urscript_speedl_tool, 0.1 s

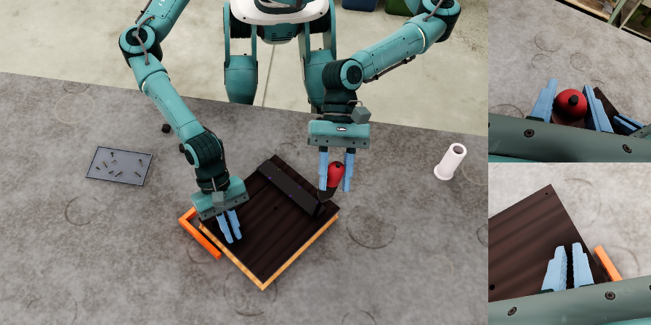R -20 1004 455, 29 79 -54, -89 1 -46, 10. L 178 826 480, -6 59 -81, -100 -7 2, 34. Base. Camera 1830, 0 84 54, 100 0 0

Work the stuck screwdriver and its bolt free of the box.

speedl(in_tool([0.000, 0.000, 0.000, 0.00, 0.00, 0.00]), a=5) # right
rq_move(230) # right
speedl(in_tool([-0.004, 0.006, -0.009, 0.04, 0.03, -0.01]), a=5) # left
rq_move(231) # left
set_base([0.000, 0.000, 0.00])
